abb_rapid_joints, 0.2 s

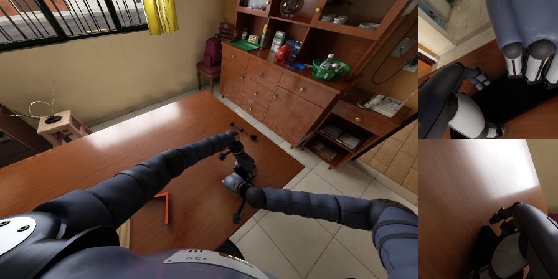R joints 48 39 -99 115 4 -52 37, 402 -57 22, 30 -17 -94, 50 87 0, 60, tips 14 -5 124, 15 97 125, 7 43 72, -10 40 62, -21 39 57. L joints 53 -6 -70 39 89 -72 -87, 483 -104 16, -6 0 -100, 49 87 -2, 64, tips 15 -8 125, 23 -87 126, 6 -87 125, -10 -43 56, -22 -42 51. Torso joints 751. Base. Head 9 50. Camera 127 12 698, 63 10 -77, 16 -99 0
T_ROB_R: MoveAbsJ [47.8,38.6,-99.4,114.6,3.7,-52.2,37.3], vmax, fine, tool0;
T_ROB_R: g_MoveTo 59.9;
T_ROB_R: Set_thumb [14.3,-4.6,124.2];
T_ROB_R: Set_index [15.0,97.4,125.3];
T_ROB_R: Set_middle [6.7,43.2,71.7];
T_ROB_R: Set_ring [-10.1,40.0,62.2];
T_ROB_R: Set_little [-21.4,39.3,56.8];
T_ROB_L: MoveAbsJ [52.8,-5.8,-69.9,39.3,88.8,-71.9,-86.5], vmax, fine, tool0;
T_ROB_L: g_MoveTo 64.4;
T_ROB_L: Set_thumb [15.2,-7.6,124.7];
T_ROB_L: Set_index [23.2,-86.9,125.6];
T_ROB_L: Set_middle [5.8,-87.1,125.2];
T_ROB_L: Set_ring [-10.0,-43.0,55.8];
T_ROB_L: Set_little [-21.8,-41.7,51.1];
Set_torso [751.0];
Set_base [0.0,0.0,0.0];
Set_head [9.3,50.0];

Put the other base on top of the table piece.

T_ROB_R: MoveAbsJ [47.7,38.7,-99.4,114.6,3.6,-52.0,37.3], vmax, fine, tool0;
T_ROB_R: g_MoveTo 63.0;
T_ROB_R: Set_thumb [15.1,-6.3,124.1];
T_ROB_R: Set_index [15.0,99.5,125.3];
T_ROB_R: Set_middle [6.7,43.9,73.6];
T_ROB_R: Set_ring [-10.1,40.8,65.3];
T_ROB_R: Set_little [-21.4,39.4,59.1];
T_ROB_L: MoveAbsJ [52.9,-5.7,-69.9,39.7,88.8,-71.9,-86.3], vmax, fine, tool0;
T_ROB_L: g_MoveTo 49.5;
T_ROB_L: Set_thumb [18.1,-47.6,115.8];
T_ROB_L: Set_index [22.1,-67.5,123.8];
T_ROB_L: Set_middle [5.4,-64.6,120.2];
T_ROB_L: Set_ring [-10.2,-42.7,55.8];
T_ROB_L: Set_little [-21.4,-41.8,51.3];
Set_head [9.2,50.0];
